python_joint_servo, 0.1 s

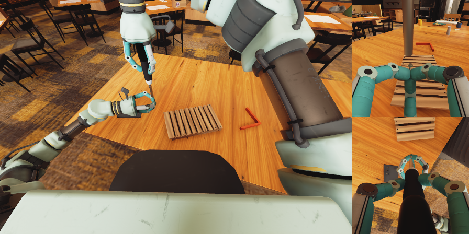R joints 111 -8 -82 62 -118 129 48, 477 119 369, -2 2 -100, -94 35 2, 22, tips 0 -17 146, 23 9 146, -13 9 146. L joints 28 52 -39 112 -65 39 -137, 474 107 193, 30 -95 -10, -81 -31 50, 0, tips 0 7 133, 7 -4 133, -7 -4 133. Torso joints 334. Base. Camera 99 4 599, 59 1 -81, 2 -100 0
right.servo_j([1.945, -0.135, -1.434, 1.085, -2.059, 2.246, 0.838])
right.gripper.move(0.022)
right.move_thumb(0.000, -0.017, 0.146)
right.move_index(0.023, 0.009, 0.146)
right.move_middle(-0.013, 0.009, 0.146)
left.servo_j([0.485, 0.906, -0.678, 1.953, -1.141, 0.682, -2.390])
left.gripper.move(0.000)
left.move_thumb(0.000, 0.007, 0.133)
left.move_index(0.007, -0.004, 0.133)
left.move_middle(-0.007, -0.004, 0.133)
torso.move(0.334)
base.move(0.000, 0.000, 0.000)

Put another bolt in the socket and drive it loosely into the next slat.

right.servo_j([1.924, -0.131, -1.434, 1.107, -2.066, 2.231, 0.861])
right.gripper.move(0.007)
right.move_thumb(0.000, 0.002, 0.135)
right.move_index(-0.007, -0.005, 0.128)
right.move_middle(0.011, -0.003, 0.130)
left.servo_j([0.483, 0.907, -0.676, 1.954, -1.140, 0.682, -2.391])
left.move_thumb(0.000, 0.003, 0.130)
left.move_index(0.002, 0.000, 0.129)
left.move_middle(-0.002, -0.001, 0.130)
